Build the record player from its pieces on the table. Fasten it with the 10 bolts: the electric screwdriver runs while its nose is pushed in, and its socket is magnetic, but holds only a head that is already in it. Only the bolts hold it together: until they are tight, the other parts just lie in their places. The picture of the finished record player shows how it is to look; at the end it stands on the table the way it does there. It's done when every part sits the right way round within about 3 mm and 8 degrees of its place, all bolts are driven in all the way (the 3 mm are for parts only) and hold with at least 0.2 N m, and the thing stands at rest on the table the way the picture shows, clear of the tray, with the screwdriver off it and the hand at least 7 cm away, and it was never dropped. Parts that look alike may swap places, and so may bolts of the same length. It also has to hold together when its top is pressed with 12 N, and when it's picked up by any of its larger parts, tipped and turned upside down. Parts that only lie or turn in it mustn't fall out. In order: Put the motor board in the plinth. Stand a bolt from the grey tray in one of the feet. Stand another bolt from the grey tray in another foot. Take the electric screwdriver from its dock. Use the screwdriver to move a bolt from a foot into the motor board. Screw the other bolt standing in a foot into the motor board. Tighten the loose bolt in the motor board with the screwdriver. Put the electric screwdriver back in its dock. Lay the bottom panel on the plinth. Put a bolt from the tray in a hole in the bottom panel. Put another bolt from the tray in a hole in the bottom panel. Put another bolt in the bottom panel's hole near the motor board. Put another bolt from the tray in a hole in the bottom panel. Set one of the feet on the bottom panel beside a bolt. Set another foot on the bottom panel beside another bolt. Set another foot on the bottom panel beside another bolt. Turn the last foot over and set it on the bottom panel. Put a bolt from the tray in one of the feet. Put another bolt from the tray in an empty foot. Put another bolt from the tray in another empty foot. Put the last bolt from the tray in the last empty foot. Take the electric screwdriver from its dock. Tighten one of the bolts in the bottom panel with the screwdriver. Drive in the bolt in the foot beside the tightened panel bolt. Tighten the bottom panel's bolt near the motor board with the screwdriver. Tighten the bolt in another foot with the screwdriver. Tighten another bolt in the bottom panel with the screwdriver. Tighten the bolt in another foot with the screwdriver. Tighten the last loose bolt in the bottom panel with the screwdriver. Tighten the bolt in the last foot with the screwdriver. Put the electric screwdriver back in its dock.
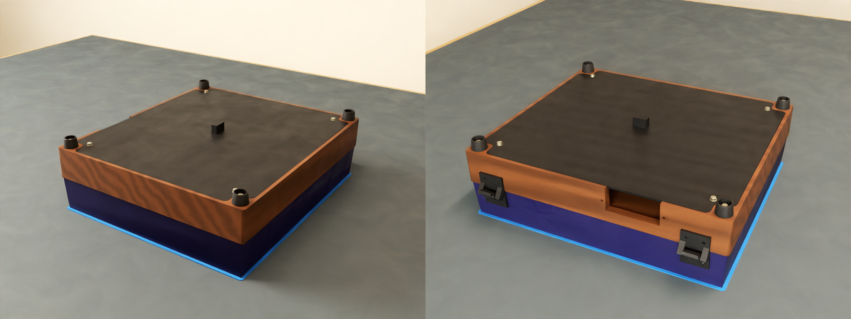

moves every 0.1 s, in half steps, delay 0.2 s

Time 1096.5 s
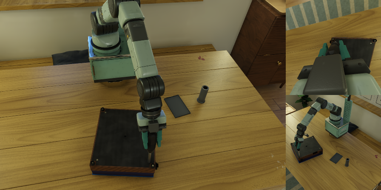C547 R513685357508593463402502483038e484593447

hold
hold
hold
R499508501
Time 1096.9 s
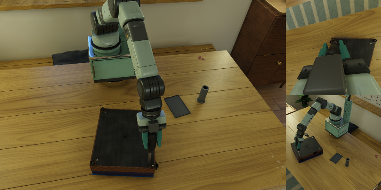C547 R514685357508593463402502483038e484593447

hold
hold
R500508500
hold
